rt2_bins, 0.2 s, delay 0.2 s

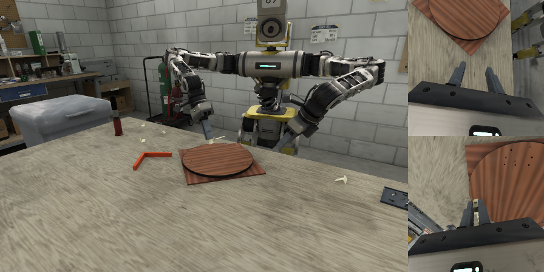R 530 -125 141, 23 40 -89, -60 -66 -45, 11. L 509 149 150, -27 -48 -83, -91 41 6, 46. Base. Camera 1301 225 481, -84 -40 -37, -42 91 -4

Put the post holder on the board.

0 133 97 116 101 146 113 242 117 158 115 150 118 135 132 128 128 128
